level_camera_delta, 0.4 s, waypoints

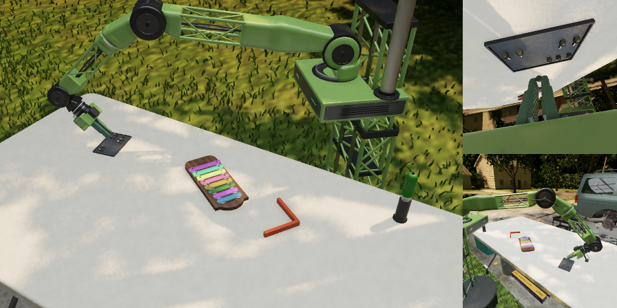R -473 1070 1583, 69 71 -13, 21 -2 98, 8. Base. Camera 1123, 1 59 81, 100 -1 0

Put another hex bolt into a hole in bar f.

R547486479507469511492 B500500500
